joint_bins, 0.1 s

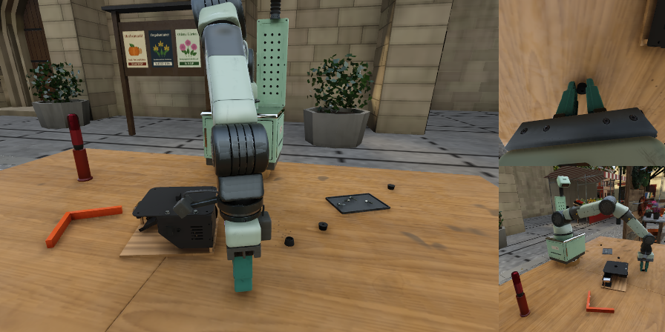R joints -9 71 12 67 -16 44 -85, 580 136 31, -1 1 -100, -94 -34 0, 20. Camera 934 229 353, -92 -21 -32, -22 97 0

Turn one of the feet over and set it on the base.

117 128 117 128 122 129 138 1
